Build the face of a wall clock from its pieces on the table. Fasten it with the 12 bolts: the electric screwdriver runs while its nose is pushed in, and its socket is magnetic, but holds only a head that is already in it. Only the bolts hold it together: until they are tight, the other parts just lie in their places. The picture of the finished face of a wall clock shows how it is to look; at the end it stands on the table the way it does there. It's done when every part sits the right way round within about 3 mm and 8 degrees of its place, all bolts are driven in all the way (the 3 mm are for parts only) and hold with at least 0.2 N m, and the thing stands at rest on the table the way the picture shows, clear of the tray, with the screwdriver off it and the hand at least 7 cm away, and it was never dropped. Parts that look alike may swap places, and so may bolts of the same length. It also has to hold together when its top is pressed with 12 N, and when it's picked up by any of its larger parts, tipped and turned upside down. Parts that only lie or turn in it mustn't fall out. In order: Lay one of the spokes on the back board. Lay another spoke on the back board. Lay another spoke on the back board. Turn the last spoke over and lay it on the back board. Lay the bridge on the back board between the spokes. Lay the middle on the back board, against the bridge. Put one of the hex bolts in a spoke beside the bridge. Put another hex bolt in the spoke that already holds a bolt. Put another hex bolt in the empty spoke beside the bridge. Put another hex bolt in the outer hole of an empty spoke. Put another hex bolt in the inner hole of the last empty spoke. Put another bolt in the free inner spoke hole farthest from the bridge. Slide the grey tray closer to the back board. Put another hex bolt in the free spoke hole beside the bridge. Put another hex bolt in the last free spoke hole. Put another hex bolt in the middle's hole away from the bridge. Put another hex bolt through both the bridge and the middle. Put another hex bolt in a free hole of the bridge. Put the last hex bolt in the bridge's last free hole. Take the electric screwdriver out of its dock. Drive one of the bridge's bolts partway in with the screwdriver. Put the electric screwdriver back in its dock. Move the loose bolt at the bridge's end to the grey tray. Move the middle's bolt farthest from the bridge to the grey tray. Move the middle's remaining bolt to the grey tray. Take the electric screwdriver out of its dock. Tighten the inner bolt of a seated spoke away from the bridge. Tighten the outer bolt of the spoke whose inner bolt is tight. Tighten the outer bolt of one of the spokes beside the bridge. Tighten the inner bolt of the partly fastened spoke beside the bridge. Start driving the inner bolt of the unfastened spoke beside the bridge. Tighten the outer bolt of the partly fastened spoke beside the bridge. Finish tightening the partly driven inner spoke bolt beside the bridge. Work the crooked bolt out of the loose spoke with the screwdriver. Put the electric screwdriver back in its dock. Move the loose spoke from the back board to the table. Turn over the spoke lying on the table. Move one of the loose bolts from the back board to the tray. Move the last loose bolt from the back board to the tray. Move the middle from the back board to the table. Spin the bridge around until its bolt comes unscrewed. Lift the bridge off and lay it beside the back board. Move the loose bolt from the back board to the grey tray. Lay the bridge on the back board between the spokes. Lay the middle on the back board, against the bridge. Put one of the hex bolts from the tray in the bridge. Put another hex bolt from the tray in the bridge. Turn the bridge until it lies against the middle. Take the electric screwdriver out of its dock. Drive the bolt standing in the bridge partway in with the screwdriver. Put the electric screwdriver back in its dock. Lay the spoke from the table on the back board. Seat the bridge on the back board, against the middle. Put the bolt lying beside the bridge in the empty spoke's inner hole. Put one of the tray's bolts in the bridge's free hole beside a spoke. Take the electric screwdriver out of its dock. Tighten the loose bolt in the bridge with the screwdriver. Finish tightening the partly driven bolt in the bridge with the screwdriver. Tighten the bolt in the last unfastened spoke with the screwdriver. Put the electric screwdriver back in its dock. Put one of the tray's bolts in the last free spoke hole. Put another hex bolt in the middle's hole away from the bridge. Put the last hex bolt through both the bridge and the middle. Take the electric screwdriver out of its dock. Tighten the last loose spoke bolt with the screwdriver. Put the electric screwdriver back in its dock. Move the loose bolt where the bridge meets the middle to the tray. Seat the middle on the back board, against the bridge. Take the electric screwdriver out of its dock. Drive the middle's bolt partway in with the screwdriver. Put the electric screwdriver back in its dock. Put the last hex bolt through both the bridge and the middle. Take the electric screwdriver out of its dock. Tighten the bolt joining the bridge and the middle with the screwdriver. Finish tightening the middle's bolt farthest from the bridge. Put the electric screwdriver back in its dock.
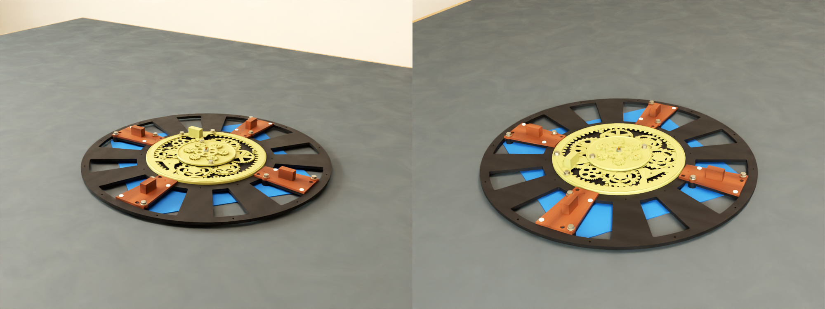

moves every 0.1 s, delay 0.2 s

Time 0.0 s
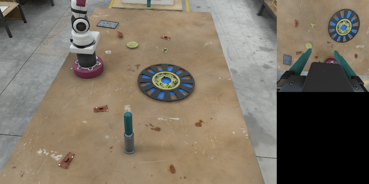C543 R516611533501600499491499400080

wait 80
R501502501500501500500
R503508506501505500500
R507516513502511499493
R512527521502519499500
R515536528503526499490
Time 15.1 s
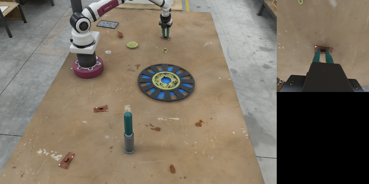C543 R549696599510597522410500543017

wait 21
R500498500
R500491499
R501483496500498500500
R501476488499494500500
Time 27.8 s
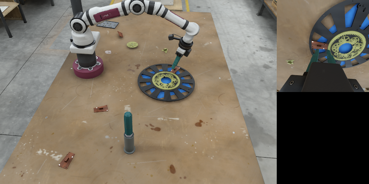C543 R551687500478597511451499413027

R462500455499487502500
R460501457499487502500
R457502458499487502500
R455501459499487503500
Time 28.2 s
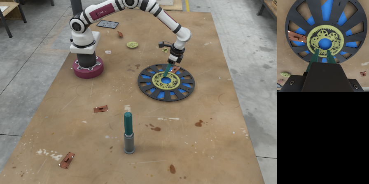C543 R537686482476597507466499406027

R455501460499487503500
R455502461499487503500
R453501463499487503500
R452500466499487503500
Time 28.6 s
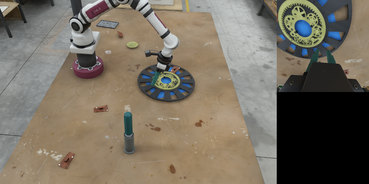C543 R520687465474596503484498401027

R451501468499487504500
R450502469499486504500
R449502470499486504500
R448503471500486504496
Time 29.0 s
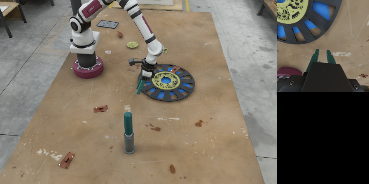C543 R500687450471596497502498400027

R448502473500486504500
R451501477500487504500
R462500483499490504500
R475500490499494503500
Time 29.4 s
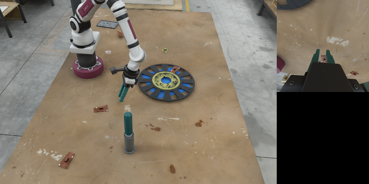C543 R479688438469595492522499402023

R488499495499497502500
hold
R499500499
hold
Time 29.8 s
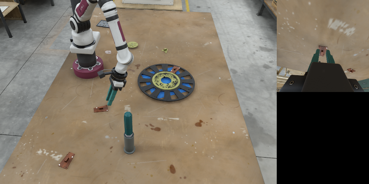C543 R468688433467594489531499405023

hold
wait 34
R499500500
R494502499500501500500
R489505497500503500500
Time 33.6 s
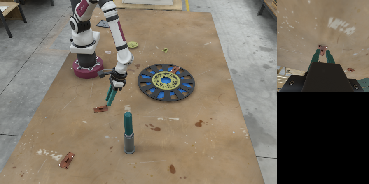C543 R468688433466593488531499405023

R483509496500506501500
R481511496500507501500
R486512497
R492511498500502500500
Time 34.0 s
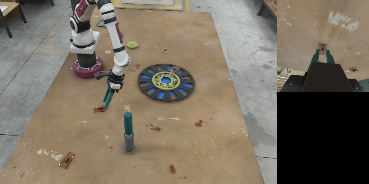C543 R465690432466593489529499404023

R497508499
R500506500500500500477
hold
hold
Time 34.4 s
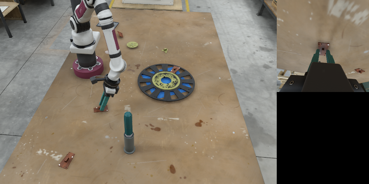C543 R459695431465593492523500403023

hold
hold
hold
hold
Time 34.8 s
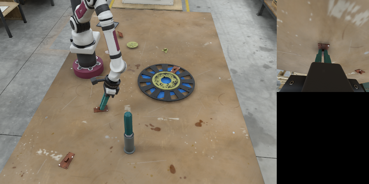C543 R460696431465593491523500403007

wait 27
R500497500
R499490500
R502482501500503499500
R507473504499508498500
R515470508498514496500
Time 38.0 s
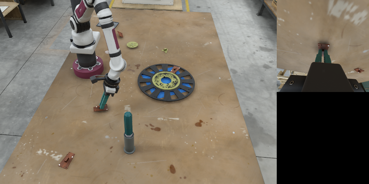C543 R460693431465593491523499403007

R525473513496524493500
R533478517496532491500
R536482518497536490500
R536485517498537490500
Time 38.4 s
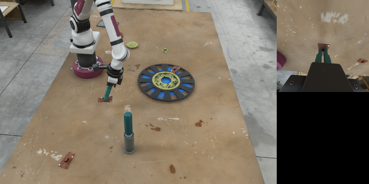C543 R467681435471595495497493400007

R537487517499538491500
R538490517501538492500
R538493517502539493500
R538497515503539494500
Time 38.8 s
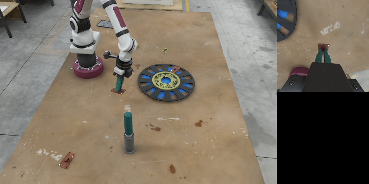C543 R482675442483598504446494416007

R538501514504538494500
R538505513505538495500
R538509512506538496500
R538512512507539497500
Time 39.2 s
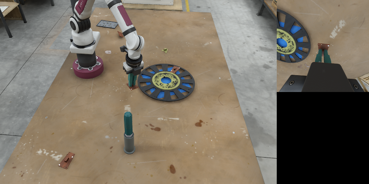C543 R497674449495599514410501457007

R539515512508538498500
R539517511510537498500
R538519510511537499500
R533519508510532500500
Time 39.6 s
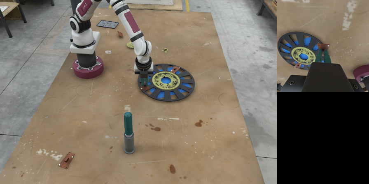C543 R510678454505597522400504503007

R524521506507523500500
R515520503504514499500
R506516501502507499500
R501511501
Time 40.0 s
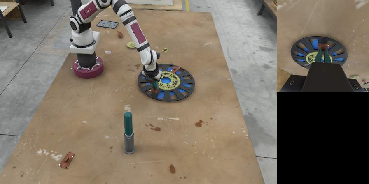C543 R524688458517594531412500548007

R500505500
hold
hold
hold
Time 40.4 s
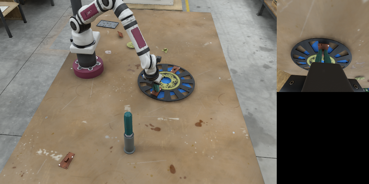C543 R525691458519593531414500551007

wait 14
R499502500501500500500
R499504499502501500500
R499504498
hold
hold
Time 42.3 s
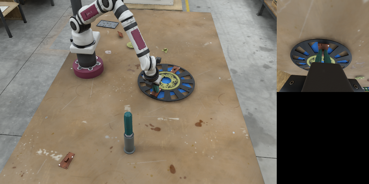C543 R524692458519593533414499552007

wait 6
R500501500
R500503500
R500503500
R500503500
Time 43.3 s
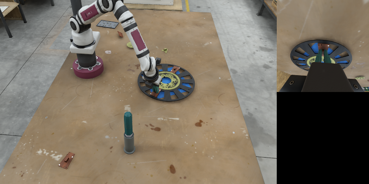C543 R524693458519593533415499552007

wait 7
R500501500
hold
hold
hold
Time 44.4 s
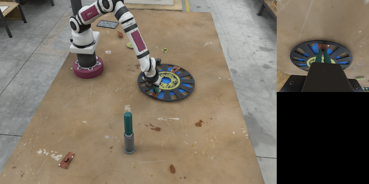C543 R524694458519593533414499552007

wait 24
R500501500500500500514
R500501500500500500510
hold
hold
hold
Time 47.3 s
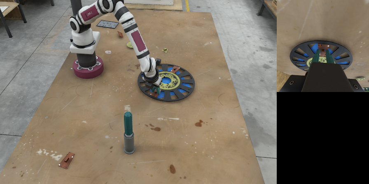C543 R524694458519593533414499552021

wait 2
R500497500
R500494500
R497488497
R493481493499500501500
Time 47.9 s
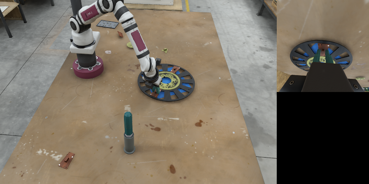C543 R524693458519593533414499552017

R484482483498499502500
R473488472496499502500
R465494464495499503500
R461497461494498503500
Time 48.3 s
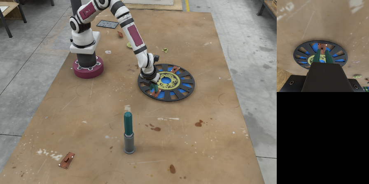C543 R520686453517594531414499551017

R459500460494498504500
R458502459494498504500
R458502459494498504500
R457501459493498504500
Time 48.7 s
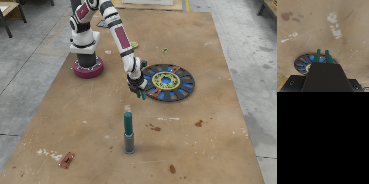C543 R504685436514596524413500550017

R457500459493498504500
R458499459493498504500
R460499458493498504500
R461501458493499504500
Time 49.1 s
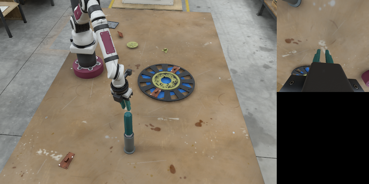C543 R487685419510598516412501547017

R460502459493499504500
R459501459493498505506
R458500457493498505500
R458499456493498504500
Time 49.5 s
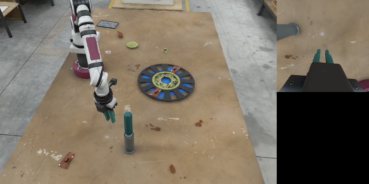C543 R471685402505600507411501546017

R458500457494498504500
R457500456493498504500
R457500456493498504500
R457500457493499504500
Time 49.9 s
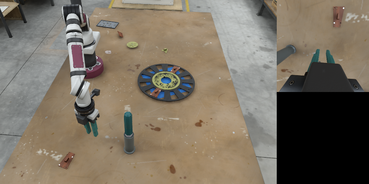C543 R456685386501600500410500543023

R459500460493499504500
R461499462494498504500
R470499470495498504500
R480500479496499503500
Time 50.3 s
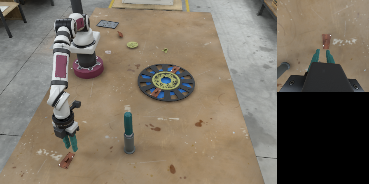C543 R437684367496599491409500541023

R490500487
hold
hold
R500500499499500500500
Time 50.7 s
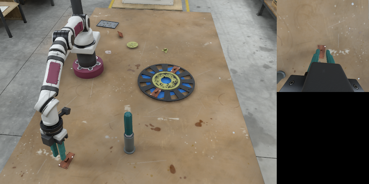C543 R430684359493599487408499540023

hold
hold
hold
hold
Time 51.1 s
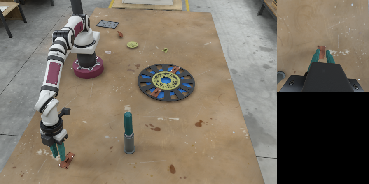C543 R430684359493599486408499540023

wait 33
R501502501
R502506503500499500500
R504511506
R507518509500498500500
R507521509500497500500
R505519506
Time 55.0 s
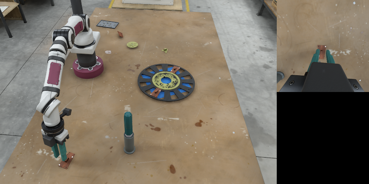C543 R430687360493599486408499539023

R502515503
R501510502
R500505501500500500477
R500502500
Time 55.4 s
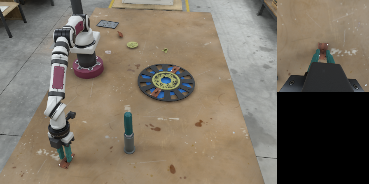C543 R432695363493599486407499537023

hold
hold
hold
hold
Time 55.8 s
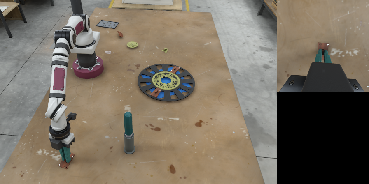C543 R433696363493599486407499537007

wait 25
R500495500
R501488501
R505480503500499500500
R510476507500497500500
R521481516501493500500
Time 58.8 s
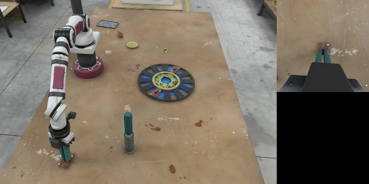C543 R433694363493599486407499537007

R533491525502490500500
R540497530502488500500
R543499532502487499500
R543500534502487499500
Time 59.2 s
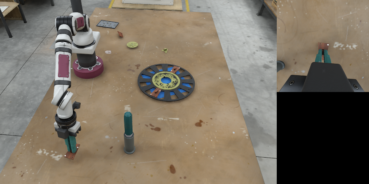C543 R439687368494599485405499530007

R544501536502487500500
R545500537502487500500
R546500536502487499500
R545500535502486499500
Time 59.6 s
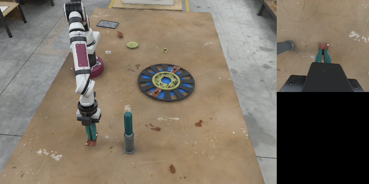C543 R458686383497599486401498510007

R544500536502486499500
R544499535501486499500
R546499535501487499500
R546500534501487499500
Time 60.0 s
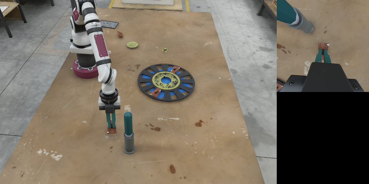C543 R477686398499599487400498490007

R545501533501486499500
R545502533501486499500
R544502534501486499500
R544501534501487499500
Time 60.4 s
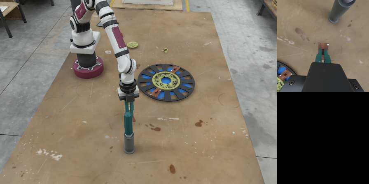C543 R495686412502599487404498472007

R544499534501487499500
R544499534501486499500
R544500534500486499500
R545502535500486499500
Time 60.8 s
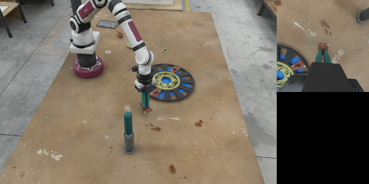C543 R513686427504599488411498454007

R546502535500486499500
R546501534500486498500
R545501535501487498500
R545501535500487499500
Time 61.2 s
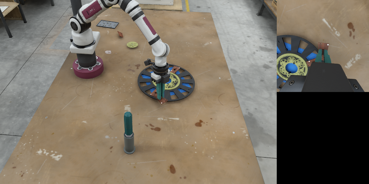C543 R531686441507599489422498437007

R545501536500486499500
R544501535500487498500
R541502532500488498500
R532507524500490498500
